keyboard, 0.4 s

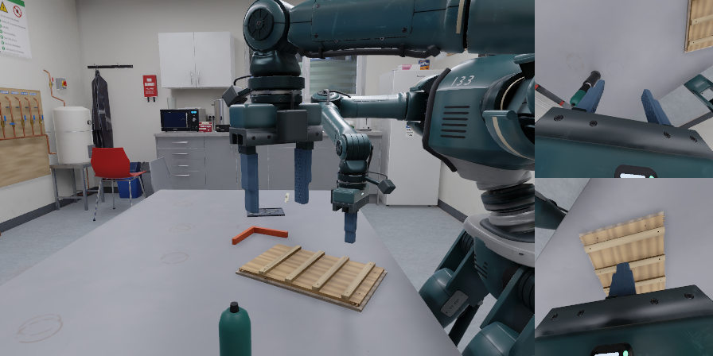R 189 290 763, 0 100 -1, -55 -1 -83, 0. L 12 112 440, 1 100 0, 86 -1 50, 66. Base. Camera 404, 0 19 98, 100 1 0

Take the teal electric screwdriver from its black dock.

L> a28 f5 s76 e19
